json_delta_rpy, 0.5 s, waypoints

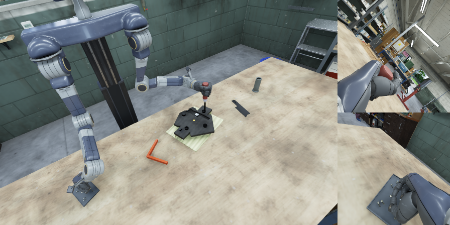R 388 -373 27, 16 -26 -95, -83 -55 1, 0, tips 18 39 105, 20 52 107, 6 45 63, -10 43 56, -22 42 51. L 381 417 263, 81 -58 8, -56 -81 -13, 0, tips 36 -64 103, 20 -34 73, 5 -33 73, -9 -29 69, -20 -28 67. Base. Camera 941 -75 829, -67 30 -68, 50 86 -12

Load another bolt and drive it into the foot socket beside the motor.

{"right": {"position": {"x": 1.7, "y": 16.6, "z": 37.6}, "rotation": {"roll": -2.5, "pitch": -7.0, "yaw": 14.5}, "thumb": {"thumb_x": -0.1, "thumb_y": 3.6, "thumb_z": -1.7}, "index": {"index_x": -0.1, "index_y": -3.1, "index_z": -2.6}, "middle": {"middle_x": 0.0, "middle_y": 0.0, "middle_z": 0.4}, "ring": {"ring_x": -0.1, "ring_y": 0.3, "ring_z": -0.3}, "little": {"little_x": 0.6, "little_y": -0.6, "little_z": 0.3}}, "left": {"position": {"x": 21.4, "y": -40.3, "z": 40.9}, "rotation": {"roll": -2.1, "pitch": 3.0, "yaw": -0.9}, "grip": 0.01, "thumb": {"thumb_x": -2.8, "thumb_y": -10.1, "thumb_z": -6.2}, "index": {"index_x": 1.9, "index_y": -8.0, "index_z": -18.9}, "middle": {"middle_x": 0.0, "middle_y": -10.4, "middle_z": -19.5}, "ring": {"ring_x": -1.7, "ring_y": -13.0, "ring_z": -20.1}, "little": {"little_x": -1.9, "little_y": -11.0, "little_z": -20.1}}, "base": {"forward": -0.1, "left": 0.0, "turn_left": 0.0}}
